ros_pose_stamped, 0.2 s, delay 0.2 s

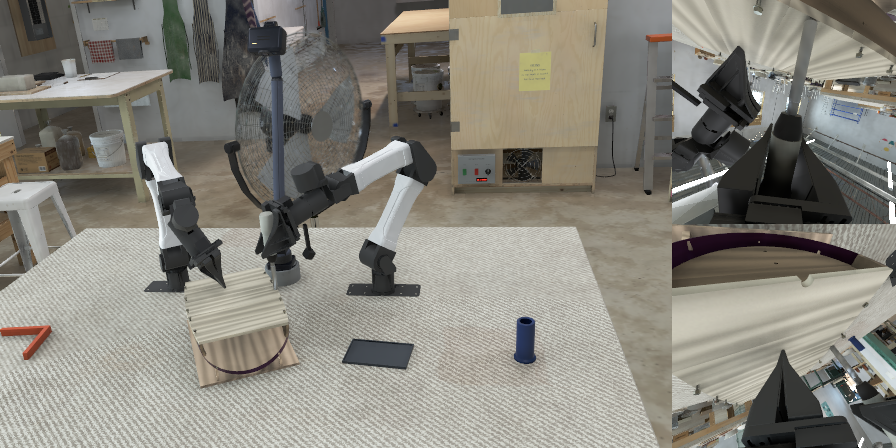R 284 -67 129, 21 59 -78, -68 66 31, 0. L 298 52 222, 66 -70 -27, 73 69 0, 29. Camera 1657 535 852, -91 -20 -37, -18 98 -8
right_pose: {position: {x: 0.2842, y: -0.0670, z: 0.1285}, orientation: {x: -0.325, y: 0.885, z: 0.255, w: 0.213}}
right_gripper: {position: 0.0000}
left_pose: {position: {x: 0.2975, y: 0.0524, z: 0.2217}, orientation: {x: 0.314, y: 0.733, z: -0.240, w: 0.554}}
left_gripper: {position: 0.0295}

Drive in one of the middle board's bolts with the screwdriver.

right_pose: {position: {x: 0.2844, y: -0.0673, z: 0.1287}, orientation: {x: -0.325, y: 0.885, z: 0.256, w: 0.213}}
left_pose: {position: {x: 0.2976, y: 0.0523, z: 0.2214}, orientation: {x: 0.314, y: 0.733, z: -0.240, w: 0.554}}
left_gripper: {position: 0.0195}
